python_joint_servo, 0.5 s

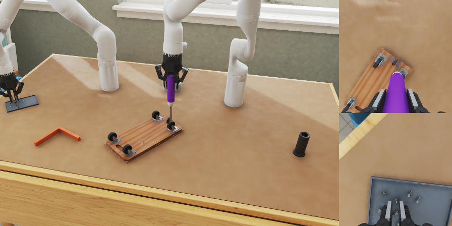R joints -50 42 10 100 -11 39 -66, 327 -721 41, 0 0 -100, -76 65 0, 10. L joints 5 21 -51 107 18 58 116, 324 64 219, 2 -4 -100, 0 100 -4, 36. Camera 1430 303 868, -80 -18 -57, -22 98 0
right.servo_j([-0.867, 0.735, 0.167, 1.753, -0.184, 0.672, -1.147])
right.gripper.move(0.010)
left.servo_j([0.089, 0.364, -0.898, 1.876, 0.322, 1.020, 2.026])
left.gripper.move(0.036)

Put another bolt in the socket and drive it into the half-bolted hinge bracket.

right.servo_j([-0.881, 0.755, 0.146, 1.761, -0.171, 0.640, -1.093])
left.servo_j([0.093, 0.367, -0.895, 1.882, 0.327, 1.011, 2.021])
left.gripper.move(0.027)
